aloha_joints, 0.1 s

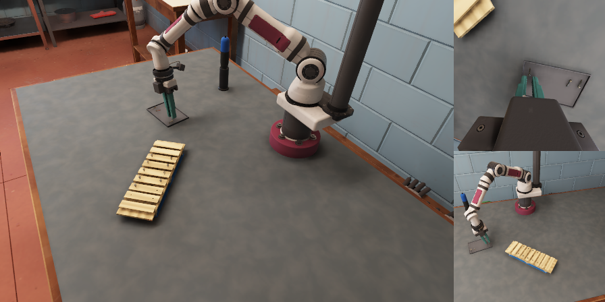R joints 47 54 79 -12 64 -83, 318 -319 32, -4 15 -99, 25 -95 -16, 11. Camera 667 580 685, -42 -63 -66, -85 53 4
[0.825, 0.940, 1.387, -0.214, 1.123, -1.447, 0.14]

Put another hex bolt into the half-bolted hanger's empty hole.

[0.822, 0.945, 1.393, -0.208, 1.109, -1.441, 0.14]
